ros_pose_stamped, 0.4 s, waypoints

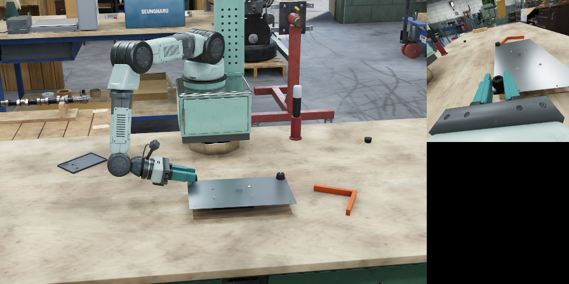R 391 -110 68, 0 97 -23, 100 0 0, 27. Camera 2013 -197 838, -92 9 -38, 10 99 -2
pose: {position: {x: 0.3907, y: -0.1104, z: 0.0677}, orientation: {x: -0.553, y: -0.557, z: -0.438, w: 0.437}}
gripper: {position: 0.0266}

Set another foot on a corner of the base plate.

pose: {position: {x: 0.3898, y: -0.1125, z: 0.0644}, orientation: {x: -0.533, y: -0.534, z: -0.466, w: 0.462}}
gripper: {position: 0.0232}
